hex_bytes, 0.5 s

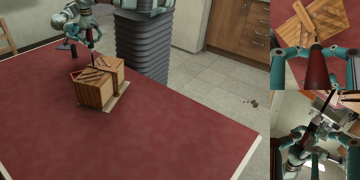R -289 504 1136, 75 10 -66, 66 0 75, 70, tips 0 -43 147, 37 22 147, -37 22 147. L -238 513 1078, 2 100 -2, -36 -1 -93, 25, tips 0 23 132, 18 -9 131, -17 -8 132. Base. Camera 835, 0 61 79, 100 1 0

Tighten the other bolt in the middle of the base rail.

8B6800ABF80080080085B8008188017F07F280A8157F28077F97FF83E800800800ED2800800800800800800800800800800800800
